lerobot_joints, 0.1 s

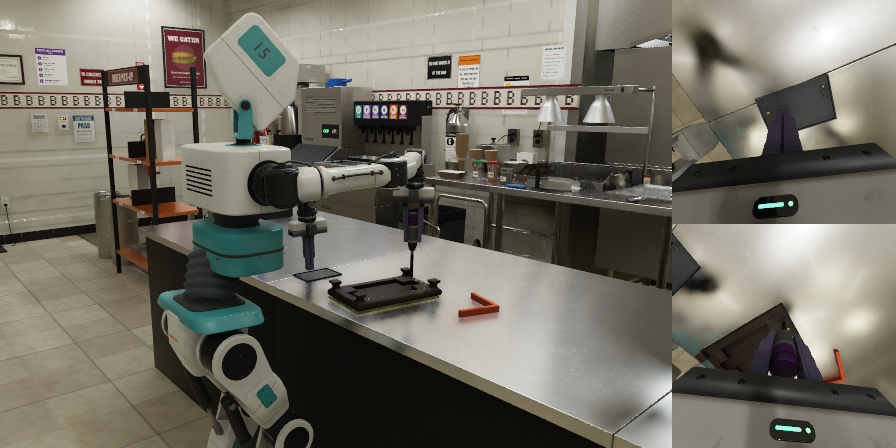R joints 93 13 -90 50 -88 93 -8, 606 -124 171, 0 0 -100, 71 -71 0, 33. L joints 49 42 -60 114 -120 100 140, 410 185 39, 5 0 -100, 98 -19 5, 2. Torso joints 334. Base. Camera -669 -1424 588, 58 79 -20, 80 -60 0
{"right_j1.pos": 93.3, "right_j2.pos": 13.0, "right_j3.pos": -90.2, "right_j4.pos": 50.4, "right_j5.pos": -87.8, "right_j6.pos": 92.5, "right_j7.pos": -7.6, "right_grip.pos": 26, "left_j1.pos": 48.9, "left_j2.pos": 41.8, "left_j3.pos": -59.9, "left_j4.pos": 114.0, "left_j5.pos": -119.9, "left_j6.pos": 100.3, "left_j7.pos": 139.6, "left_grip.pos": 1, "t1.pos": 334.3, "forward.pos": 0.0, "left.pos": 0.0, "turn_left.pos": 0.0}

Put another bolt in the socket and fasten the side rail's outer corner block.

{"right_j1.pos": 92.8, "right_j2.pos": 12.6, "right_j3.pos": -90.4, "right_j4.pos": 49.9, "right_j5.pos": -88.0, "right_j6.pos": 92.2, "right_j7.pos": -7.8, "right_grip.pos": 0, "left_j1.pos": 50.1, "left_j2.pos": 41.5, "left_j3.pos": -61.5, "left_j4.pos": 115.8, "left_j5.pos": -122.1, "left_j6.pos": 99.0, "left_j7.pos": 133.4, "left_grip.pos": 0, "t1.pos": 334.4, "forward.pos": 0.0, "left.pos": 0.0, "turn_left.pos": 0.0}
